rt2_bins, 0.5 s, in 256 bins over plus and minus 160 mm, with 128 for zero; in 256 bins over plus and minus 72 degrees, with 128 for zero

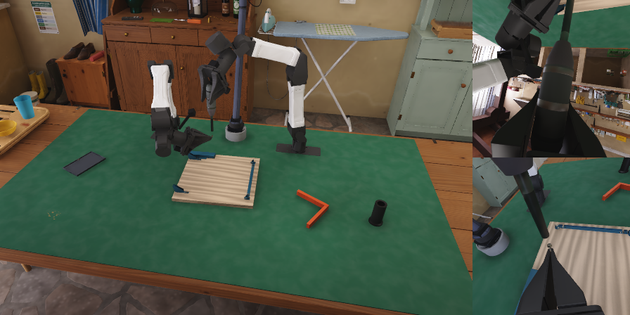R 278 -58 158, -36 81 -47, 91 41 0, 1. L 290 -53 326, 79 -36 -50, 42 91 0, 35. Camera 1441 267 916, -80 -15 -58, -18 98 0

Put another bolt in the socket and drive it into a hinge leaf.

0 125 133 128 128 128 129 255 128 128 128 128 128 128 171
